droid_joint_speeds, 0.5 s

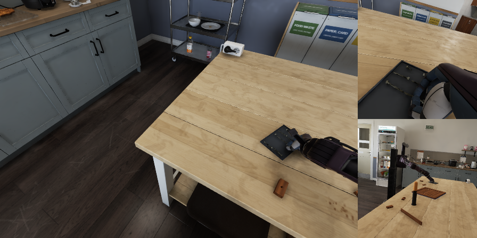R joints 73 56 -100 92 30 -44 115, 592 -266 763, 28 33 -90, 79 -61 2, 0, tips 15 32 90, 16 43 92, 5 37 55, -8 34 50, -18 34 45. Torso joints 577. Base. Head 16 47. Camera 128 20 1298, 65 19 -73, 28 -96 0

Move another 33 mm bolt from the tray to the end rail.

[0.24, 0.08, -0.04, 0.15, 0.23, -0.11, -0.15, 1.00, 0.000, 0.003, -0.001, -0.001, -0.002, -0.001, 0.000, 0.002, -0.001, -0.002, 0.002, -0.002, 0.000, 0.000, 0.000, -0.004, 0.000, 0.000, 0.000, 0.00, 0.00]
